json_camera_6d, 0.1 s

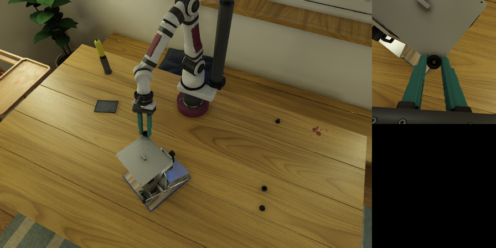R -163 33 994, -5 84 53, -97 -18 19, 23. Camera 1054, -1 -56 -83
{"arm": {"position": [-0.163, 0.033, 0.994], "rotation": [-0.252, 0.506, -0.825, -0.966, -0.179, 0.185], "gripper": 0.023}}

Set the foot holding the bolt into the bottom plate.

{"arm": {"position": [-0.163, 0.033, 0.994], "rotation": [-0.251, 0.505, -0.825, -0.966, -0.180, 0.184], "gripper": 0.036}}
